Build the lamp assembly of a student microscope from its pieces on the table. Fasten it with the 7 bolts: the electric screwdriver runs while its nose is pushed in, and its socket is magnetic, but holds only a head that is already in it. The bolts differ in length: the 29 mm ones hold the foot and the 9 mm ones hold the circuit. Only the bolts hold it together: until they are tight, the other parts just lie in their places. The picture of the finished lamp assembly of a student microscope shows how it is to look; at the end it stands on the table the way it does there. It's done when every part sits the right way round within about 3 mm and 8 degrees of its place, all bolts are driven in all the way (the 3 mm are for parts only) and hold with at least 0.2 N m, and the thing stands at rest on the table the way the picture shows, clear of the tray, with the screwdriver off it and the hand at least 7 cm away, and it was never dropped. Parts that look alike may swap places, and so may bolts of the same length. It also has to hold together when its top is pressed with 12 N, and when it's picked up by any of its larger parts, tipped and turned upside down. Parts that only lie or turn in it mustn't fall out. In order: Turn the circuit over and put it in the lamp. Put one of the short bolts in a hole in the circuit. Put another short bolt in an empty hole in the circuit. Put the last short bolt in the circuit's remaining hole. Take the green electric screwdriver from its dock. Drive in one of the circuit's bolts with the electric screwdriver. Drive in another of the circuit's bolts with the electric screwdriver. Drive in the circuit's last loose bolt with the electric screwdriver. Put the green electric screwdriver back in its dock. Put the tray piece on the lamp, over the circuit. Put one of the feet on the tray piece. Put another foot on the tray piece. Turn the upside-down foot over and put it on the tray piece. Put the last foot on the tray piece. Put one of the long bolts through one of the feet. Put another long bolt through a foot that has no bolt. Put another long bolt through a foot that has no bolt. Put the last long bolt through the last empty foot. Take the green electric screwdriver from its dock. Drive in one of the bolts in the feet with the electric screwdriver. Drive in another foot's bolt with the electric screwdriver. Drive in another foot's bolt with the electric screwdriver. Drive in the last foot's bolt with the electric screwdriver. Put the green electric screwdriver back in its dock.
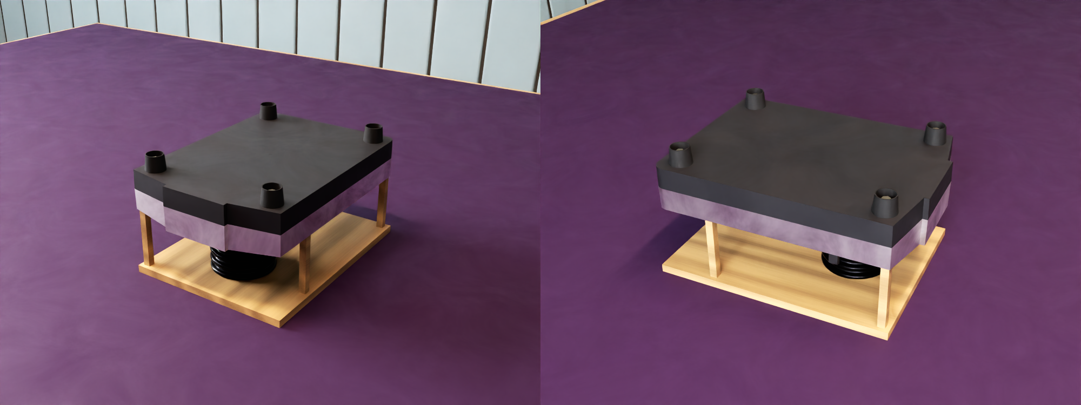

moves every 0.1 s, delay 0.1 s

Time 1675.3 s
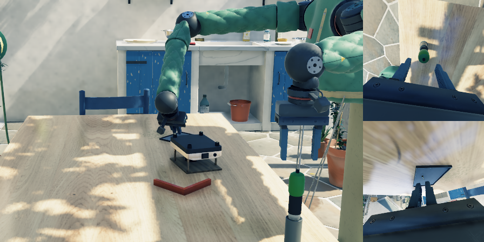C514 R497639768520571568404500529010e509532836 L568591531501600500400501497059e685513577

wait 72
R502500502
R502502504
R502504506
R503506509
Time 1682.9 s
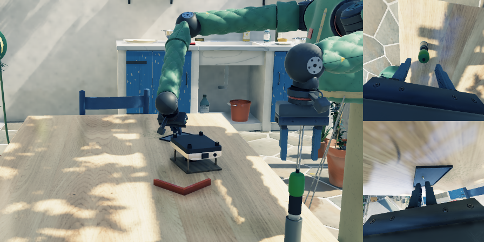C514 R497640769520571568404500529010e509532837 L568591531501600500400501497059e685513577

R505509511
R505510511
R504509510
R503506509
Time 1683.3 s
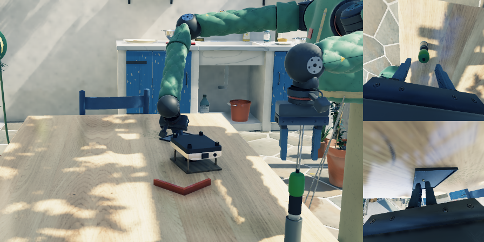C514 R499645773520571568404500529010e510534840 L568591531501600500400501497059e685513577

R502504507
R501503505
R501502504
R501501503
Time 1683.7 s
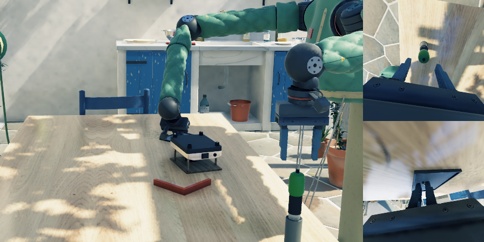C514 R500647776520571568404500529010e510536841 L568591531501600500400501497059e685514577

hold
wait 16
R501499501500500500489
hold
hold
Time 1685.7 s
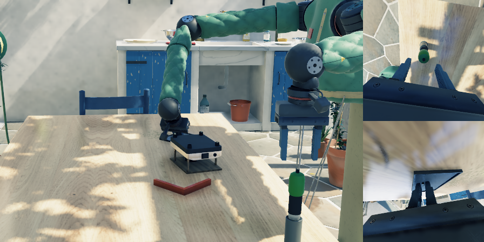C514 R500647776520571568404500529007e510536842 L568591531501600500400501497059e685514577

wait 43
R501498501
R500496501
R500493501e499497494
R501490501
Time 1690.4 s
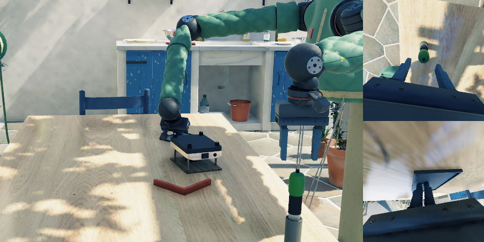C514 R500647776520571568404500529006e510536842 L568591531501600500400501497059e685514577

R502486499499500501500
R502482495497501501500
R502478488495501502500
R503475480491500503500
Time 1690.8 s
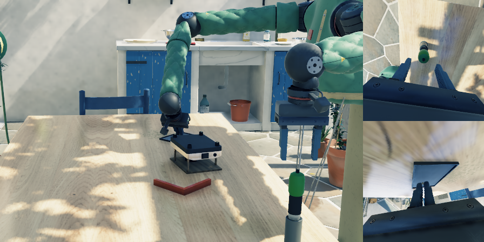C514 R500641775520572566404500529006e510532843 L568591530501600500400501497059e685515577

R505472471488500504500e499486498
R506471465485501505500 Le490501498
R506472461483501506500
R505475461483501506500
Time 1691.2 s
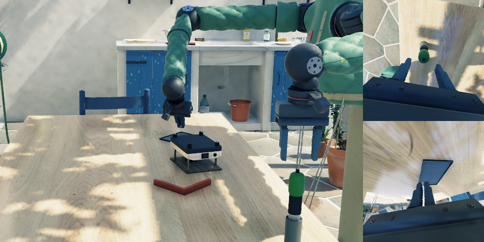C514 R501630762515584553404498530006e509524845 L568591531501600500400501497059e685515577

R505479460483501506500
R504480460483501506500
R506483458483501506500e499502493
R505486459483500506500 Le491506498
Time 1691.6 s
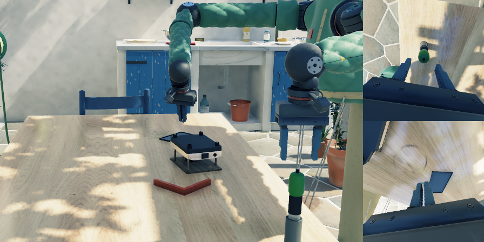C514 R503620744506595530405496532006e509522846 L568591531501600500400501497059e685513577

R506487459482500506500
R505488460482501505500
R506491460483501505500
R505490459483501506500
